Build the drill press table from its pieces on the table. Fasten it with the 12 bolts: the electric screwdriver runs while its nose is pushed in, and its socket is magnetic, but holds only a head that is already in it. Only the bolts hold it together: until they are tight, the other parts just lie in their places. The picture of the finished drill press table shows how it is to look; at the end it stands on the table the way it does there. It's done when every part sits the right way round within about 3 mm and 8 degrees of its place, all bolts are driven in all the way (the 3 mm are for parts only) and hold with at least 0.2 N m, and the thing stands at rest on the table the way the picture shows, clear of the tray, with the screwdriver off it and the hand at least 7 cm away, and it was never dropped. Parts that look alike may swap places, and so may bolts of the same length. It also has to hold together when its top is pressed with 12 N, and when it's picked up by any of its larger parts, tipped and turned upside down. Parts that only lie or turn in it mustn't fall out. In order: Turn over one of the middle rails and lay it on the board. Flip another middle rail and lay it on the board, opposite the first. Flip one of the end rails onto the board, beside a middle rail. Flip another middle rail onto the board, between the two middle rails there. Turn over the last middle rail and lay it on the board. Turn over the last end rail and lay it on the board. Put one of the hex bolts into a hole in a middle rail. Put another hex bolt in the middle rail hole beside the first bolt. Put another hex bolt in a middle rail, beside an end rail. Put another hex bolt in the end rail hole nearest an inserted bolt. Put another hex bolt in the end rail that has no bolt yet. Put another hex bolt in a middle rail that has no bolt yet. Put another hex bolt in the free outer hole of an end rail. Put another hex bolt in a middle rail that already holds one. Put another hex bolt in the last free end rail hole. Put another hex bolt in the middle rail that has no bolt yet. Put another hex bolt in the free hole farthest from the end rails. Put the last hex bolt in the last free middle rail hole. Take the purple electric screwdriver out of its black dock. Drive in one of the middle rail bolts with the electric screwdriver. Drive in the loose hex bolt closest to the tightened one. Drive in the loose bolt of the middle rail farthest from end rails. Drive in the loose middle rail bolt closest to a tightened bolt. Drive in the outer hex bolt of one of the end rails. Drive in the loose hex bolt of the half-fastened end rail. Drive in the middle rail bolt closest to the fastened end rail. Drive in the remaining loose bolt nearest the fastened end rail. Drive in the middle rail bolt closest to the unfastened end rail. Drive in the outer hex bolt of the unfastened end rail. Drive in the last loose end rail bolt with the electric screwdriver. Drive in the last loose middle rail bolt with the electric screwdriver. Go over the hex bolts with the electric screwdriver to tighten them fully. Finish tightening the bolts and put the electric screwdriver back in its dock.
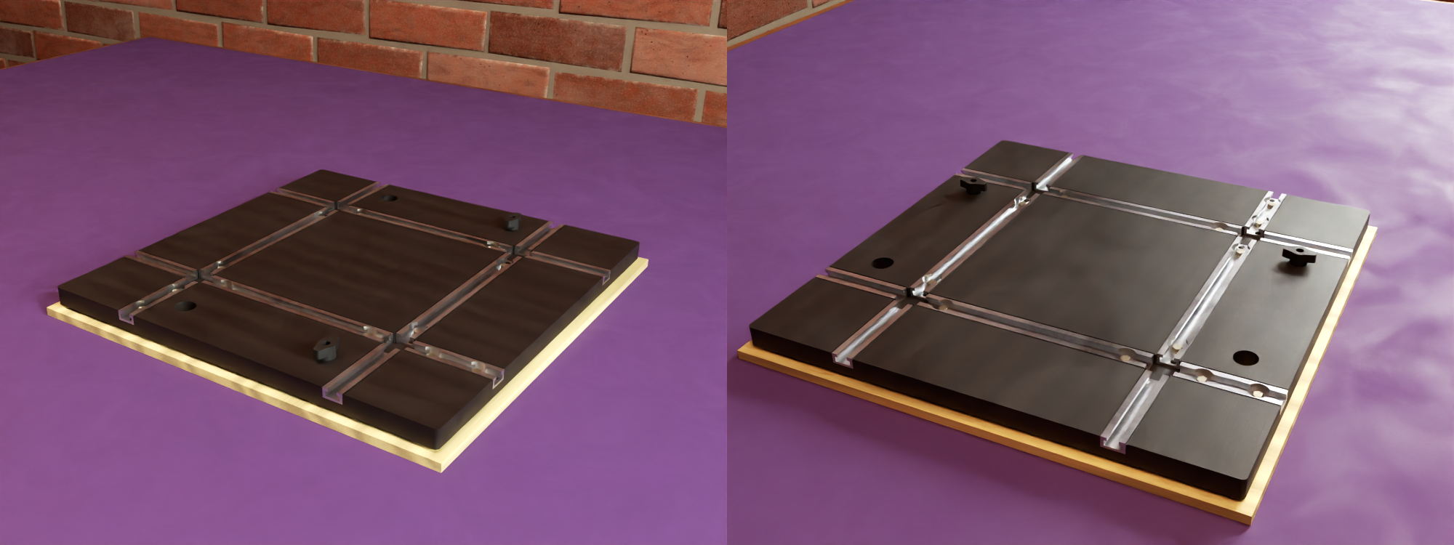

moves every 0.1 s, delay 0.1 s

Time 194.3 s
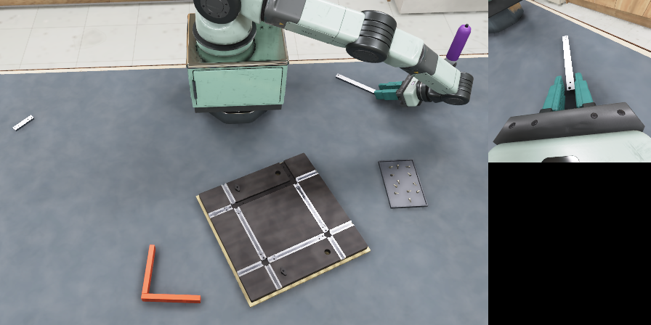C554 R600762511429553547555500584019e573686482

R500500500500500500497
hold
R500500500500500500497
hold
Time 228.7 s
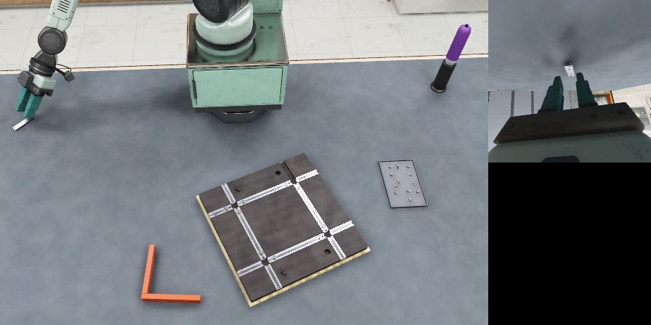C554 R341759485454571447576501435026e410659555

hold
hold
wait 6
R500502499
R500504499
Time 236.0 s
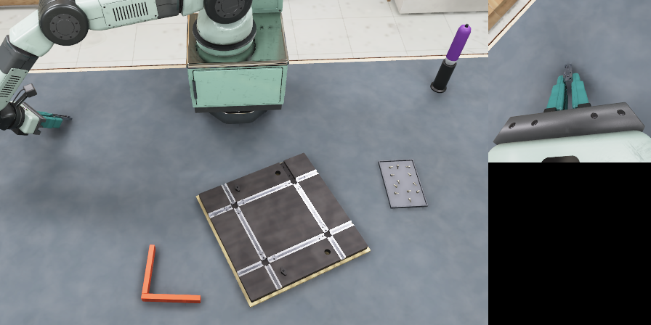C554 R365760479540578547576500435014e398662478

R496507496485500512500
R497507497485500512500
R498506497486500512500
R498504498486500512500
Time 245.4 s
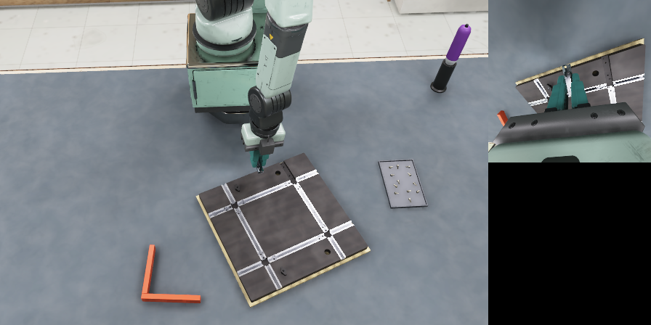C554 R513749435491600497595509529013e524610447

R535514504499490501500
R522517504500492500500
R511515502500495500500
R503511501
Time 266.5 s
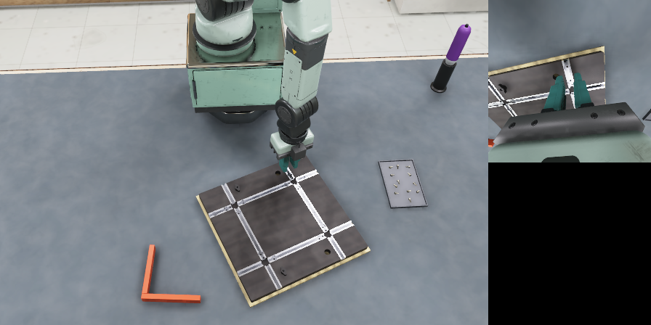C554 R528752436498600505593500536020e521613442

R518482487510513503500
R522485486511514503500
R524489487511515502500
R525492485510515501500
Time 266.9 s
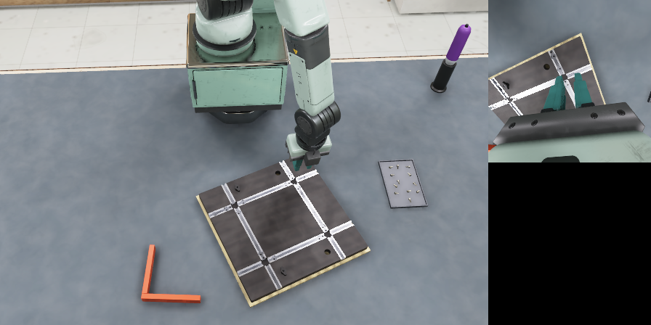C554 R538745430497598521599500515020e515613439

R526494485510515501500
R527495487511514500500
R528496488511514499500
R529497489511515499500
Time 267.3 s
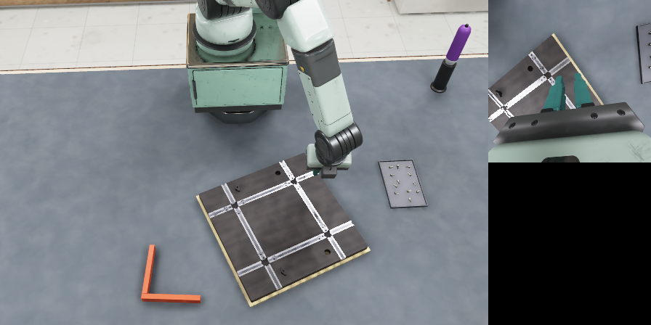C554 R548743424502594535600500496020e515618435

R529498492510515498500
R531499494510515498500
R531500497510514497500
R530500500510514496500
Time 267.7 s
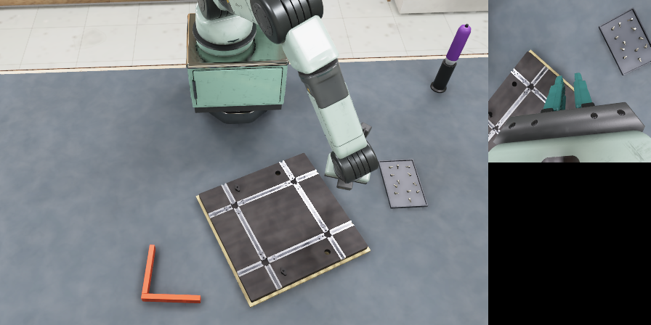C554 R563742421515586549596500471020e517629429

R529500502510515496500
R529501506510515495500
R527501509510515495500
R526501512509515494500
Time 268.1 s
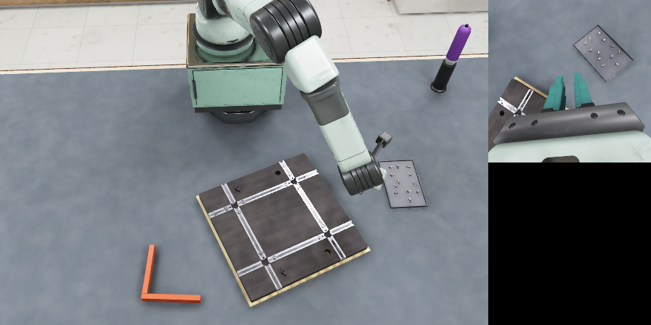C554 R576742424532576556587500450020e516635425

R525502515508514494500
R524502517508515493500
R523503518508515493500
R522505518508515492500
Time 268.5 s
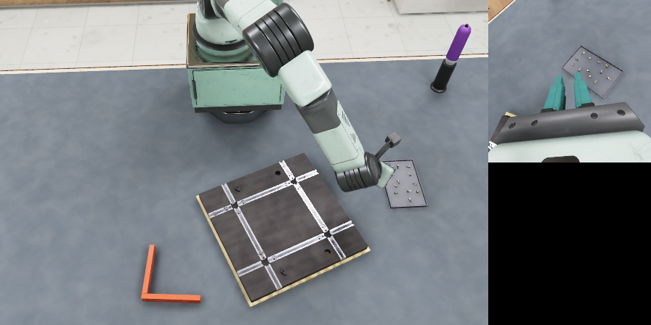C554 R586743431551565556573500432020e512640422

R520507518508515492500
R517509517507514492500
R516512518506514491500
R514515516505514491500
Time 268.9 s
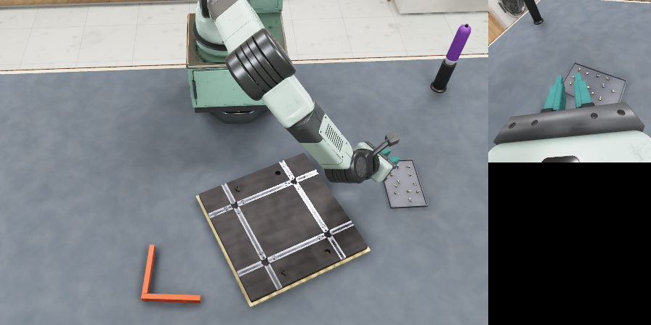C554 R594747438568554550559500420020e506649418

R510518512505513492500
R505521507503510494500
R502520503502506496500
R501515501501503498500
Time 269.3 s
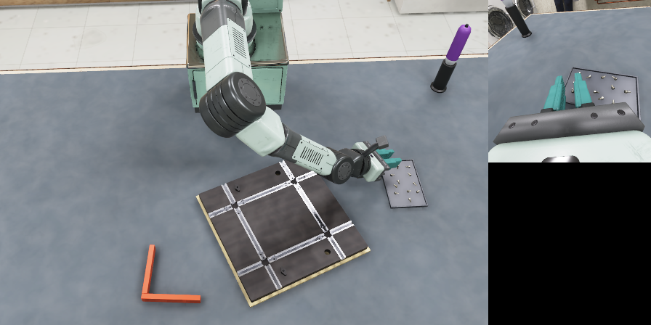C554 R598756442581543540544500410020e491674413

R500509500
R500504500
hold
hold
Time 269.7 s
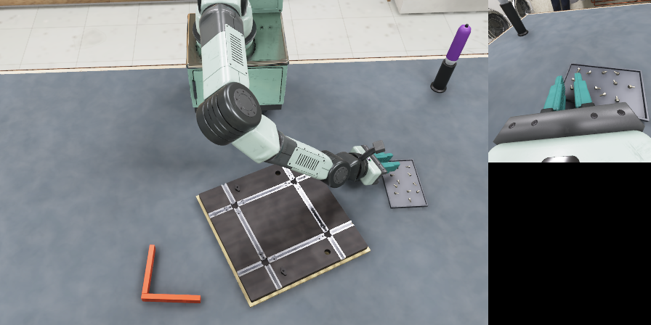C554 R598758442582542539543500410020e491677413

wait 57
R500500500500499500489
R500500500500498500500
R500500500500497500500
R500501500500495500500
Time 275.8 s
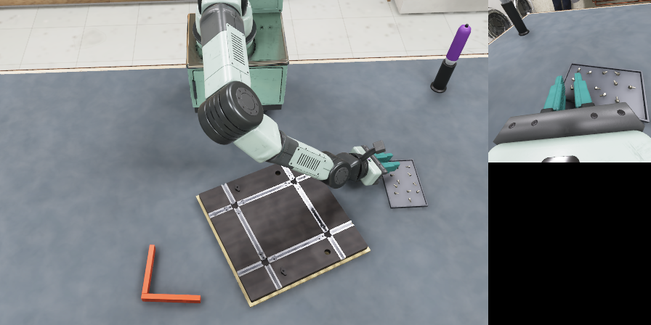C554 R598758442581542541545500411010e493675413

R501502500500494500500
R501501500500495500500
R500501500
R500503501500499500500
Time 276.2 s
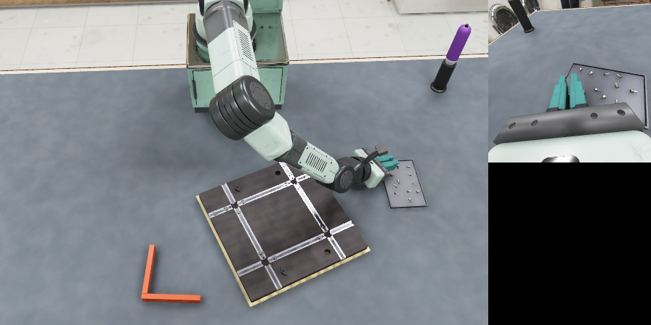C554 R598759442578542547552500414009e498673414

R500505501
R500505500
R500503500
R500502500
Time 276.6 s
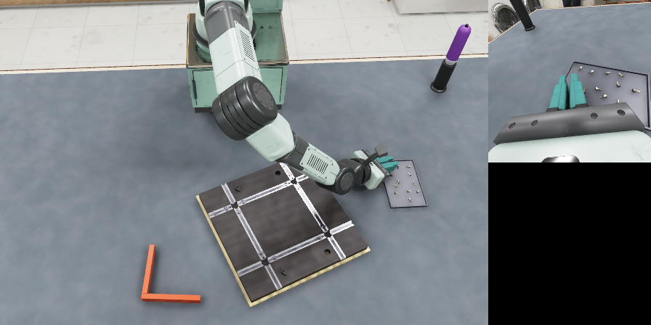C554 R598760442578542547552500415009e499674414

R500502500
hold
R500501500
hold
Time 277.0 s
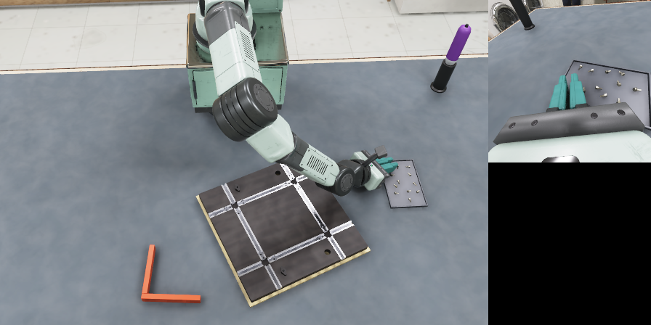C554 R598761442578542547552500415009e499675414

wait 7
R500500500500500500503
R500500500500500500503
R500500500500500500495
hold
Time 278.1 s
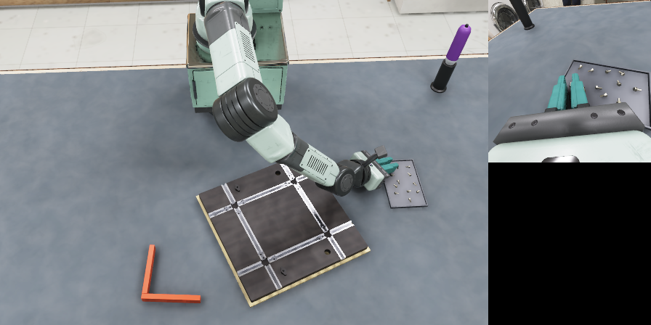C554 R598761442578542547552500415012e499675414

hold
hold
hold
hold
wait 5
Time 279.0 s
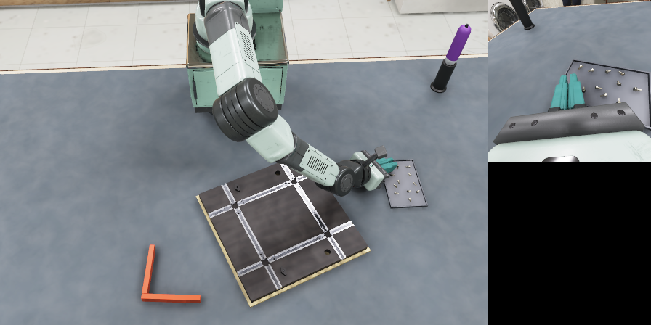C554 R598761442578542547552500415005e499675414

hold
hold
hold
hold
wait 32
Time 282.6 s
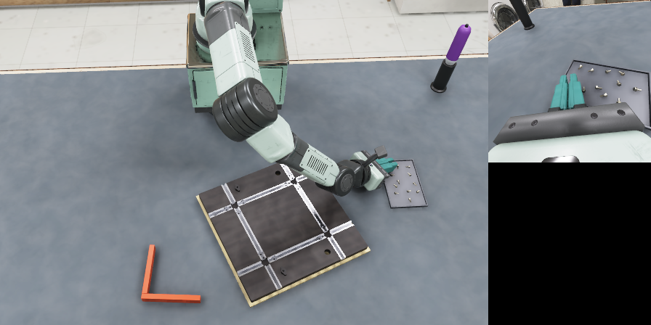C554 R598761442578542547552500415005e499675414

hold
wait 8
R500499500
R500495500
R499490499499500501500
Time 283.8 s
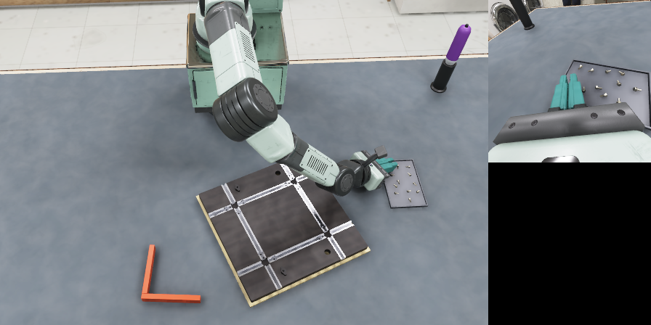C554 R598761442577542547552500415005e499675414

R494485494497500504500
R487482489495500508500
R477484480493500512500
R470489474493500513500
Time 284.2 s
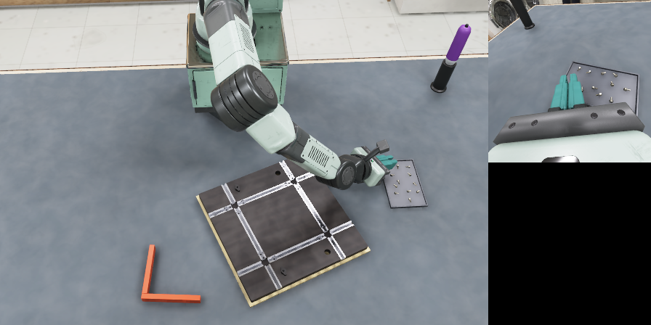C554 R594754439574551544552499415005e499658415

R465492470492500513500
R463493469492500513500
R461494468493499513500
R461496467493499512500
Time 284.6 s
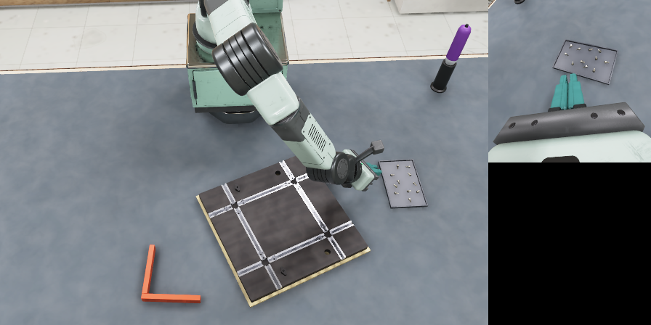C554 R580751427563567538552499414005e500643418

R462498468493500512500
R463498469494500511500
R462498467493500511500
R462498466493500511500
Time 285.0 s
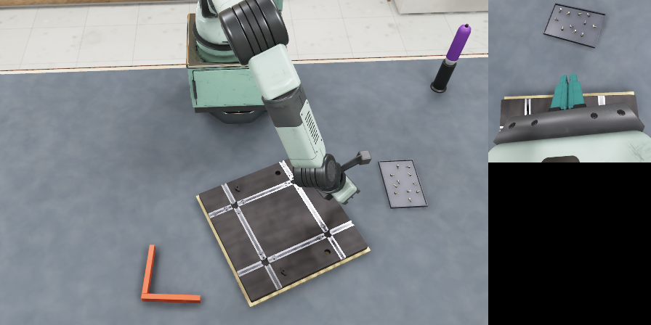C554 R563749413550581530552500415005e502632423

R461499466493500512500
R460500467493500512500
R460502468493500511500
R460503468493500512500
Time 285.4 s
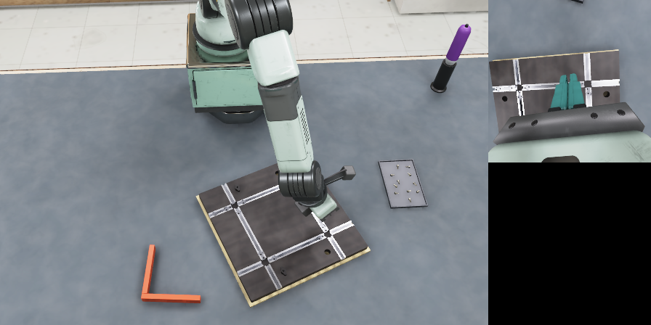C554 R544749397534592520552500414005e505627426

R462503469493500513500
R463504469492500513500
R466506471492500513500
R469509473492500513500
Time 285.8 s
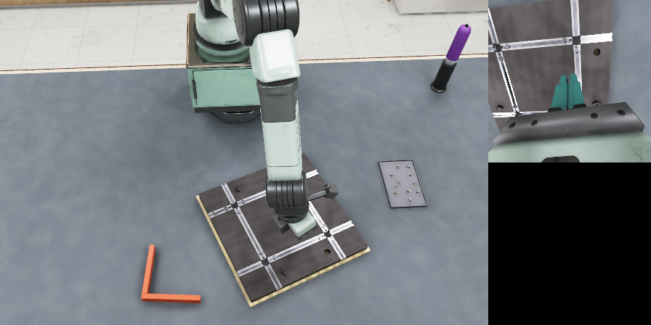C554 R527750383516598509552500414005e509628426

R478512480493499511500
R486513488495500509500
R494513496497500505500
R498510499
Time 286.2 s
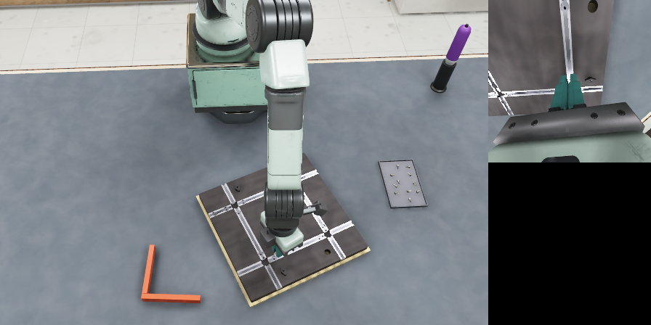C554 R518755375501600501552500415005e515633426

R500506501
hold
hold
R500500500
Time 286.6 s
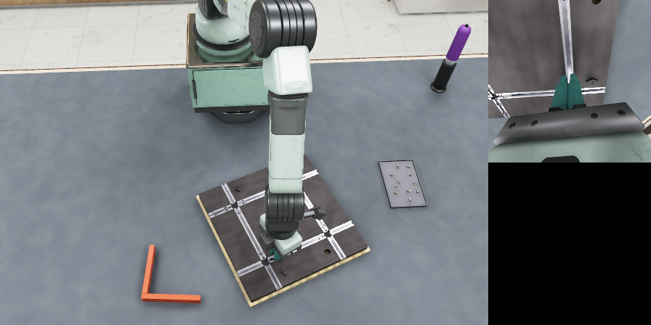C554 R518758375500600500552500415005e515634425

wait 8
R500501500
R500502500
R500503500
R500503500
R500502500
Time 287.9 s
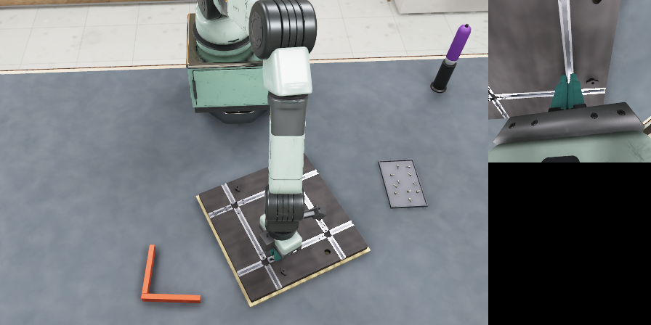C554 R518758375500600500552500415005e515635425

R500502500
hold
R500502500
R500502500
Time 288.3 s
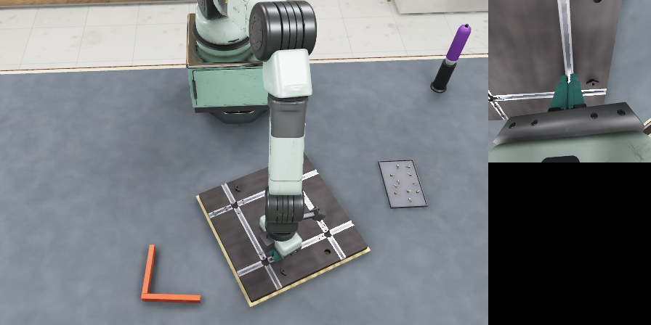C554 R518759375500600500552500415005e515635425

R500503501
hold
hold
hold
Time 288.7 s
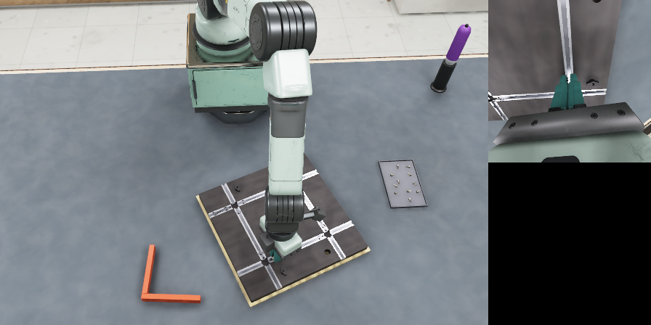C554 R518759375500600500552500415005e515635425

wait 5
R500502501
R500500500
R500499500
hold
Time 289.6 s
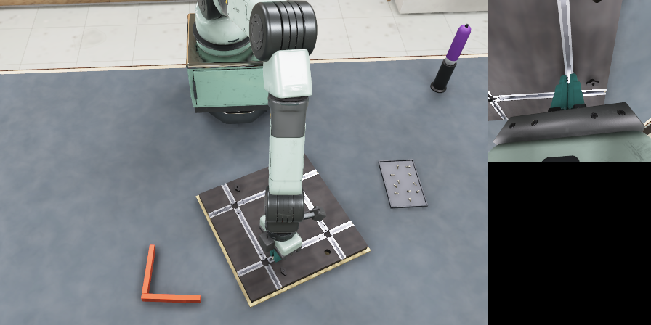C554 R518759375500600500552500415005e515635425

R500499500
hold
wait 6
R500499501
R500500501
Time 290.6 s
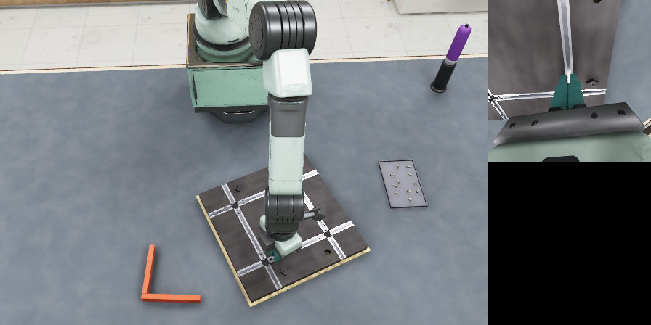C554 R518759375500600500552500415005e515635425

R501501500
hold
R500501500
R500502500
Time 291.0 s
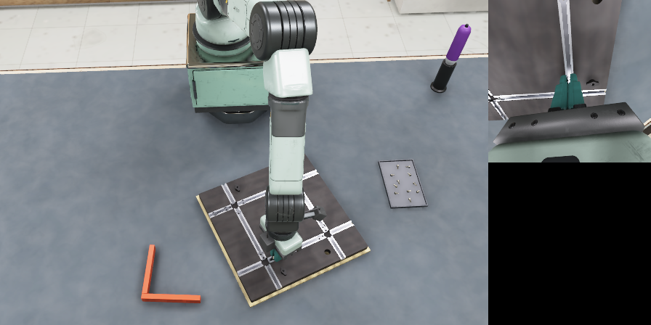C554 R518759375500600500552500415005e515635425

R500502500
hold
R500501500
hold
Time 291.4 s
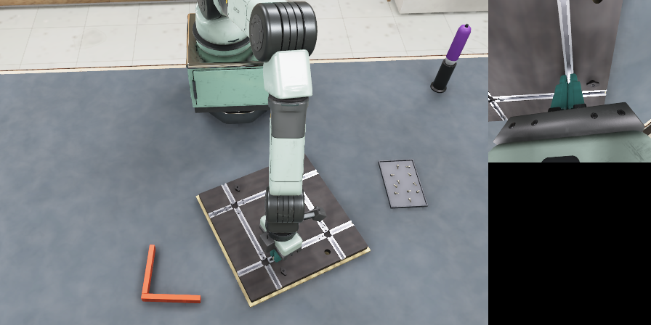C554 R518760375500600500552500415005e515636425

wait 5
R500500500500500500517
hold
hold
hold
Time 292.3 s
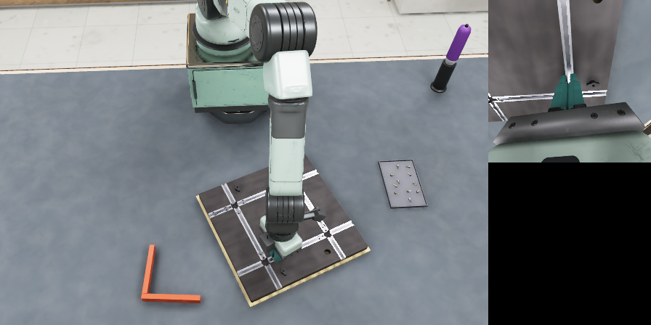C554 R518760375500600500552500415013e515636425

hold
hold
hold
hold
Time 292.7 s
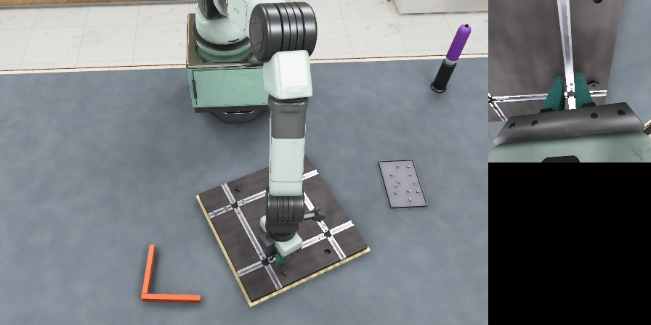C554 R518760375500600500552500415022e515636425

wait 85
R500499500500500500503
R501495500
R503491501501501498500
R511488501503501495495
R521487501505502492500
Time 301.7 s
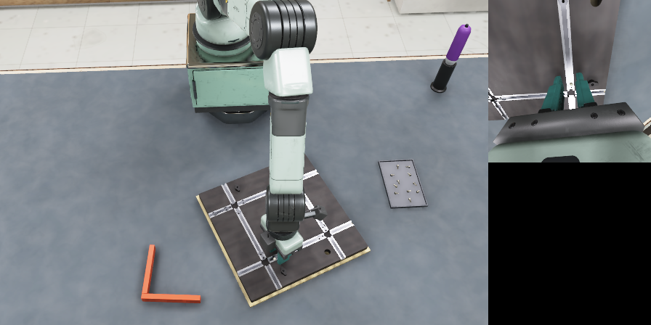C554 R519757376502600501551500414025e513634425

R534488503507502489500
R543491505508503487506
R548493506508503486500
R547495508507502487500
